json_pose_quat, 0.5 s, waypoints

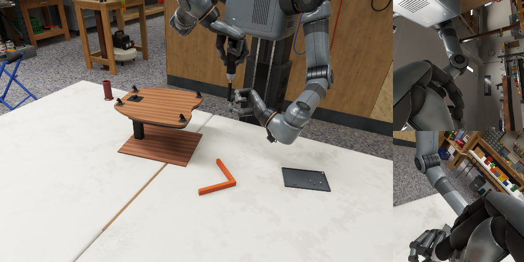R 481 165 1130, -8 9 -99, -59 80 12, 19, tips 11 28 123, 25 65 124, 6 61 124, -14 43 57. L 478 162 983, 50 -86 -9, 68 45 -57, 0, tips 18 -40 108, 24 -51 109, 6 -44 67, -13 -42 59. Base. Camera 1197 638 1406, -64 -55 -54, -66 75 2
{"right": {"position": [0.481, 0.165, 1.130], "rotation": [0.024, 0.314, -0.948, -0.055], "gripper": 0.019, "thumb": [0.011, 0.028, 0.123], "index": [0.025, 0.065, 0.124], "middle": [0.006, 0.061, 0.124], "ring": [-0.014, 0.043, 0.057]}, "left": {"position": [0.478, 0.162, 0.983], "rotation": [0.455, 0.158, 0.720, -0.499], "gripper": 0.000, "thumb": [0.018, -0.040, 0.108], "index": [0.024, -0.051, 0.109], "middle": [0.006, -0.044, 0.067], "ring": [-0.013, -0.042, 0.059]}, "base": [0.000, 0.000, 0.000]}

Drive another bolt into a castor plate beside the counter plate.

{"right": {"position": [0.481, 0.162, 1.131], "rotation": [0.024, 0.314, -0.948, -0.057], "gripper": 0.004, "thumb": [0.019, 0.064, 0.108], "index": [0.024, 0.048, 0.117], "middle": [0.006, 0.047, 0.116], "ring": [-0.013, 0.042, 0.057]}, "left": {"position": [0.478, 0.161, 0.984], "thumb": [0.018, -0.044, 0.106], "index": [0.024, -0.047, 0.106]}}
